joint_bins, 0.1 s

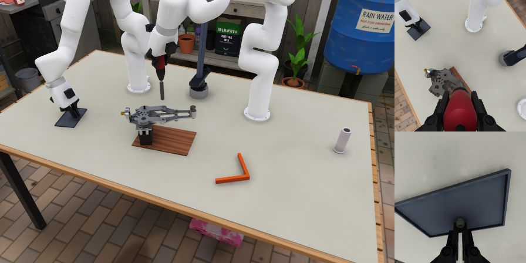R joints -14 12 -15 138 32 43 39, 415 -472 32, 2 34 -94, -100 7 0, 5. L joints 13 -11 26 111 27 77 93, 340 -28 350, -18 -33 -93, -87 49 -1, 37. Camera 1285 499 881, -72 -28 -64, -37 93 0

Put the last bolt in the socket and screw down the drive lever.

128 127 128 128 128 128 128 1 128 129 129 127 128 127 130 80
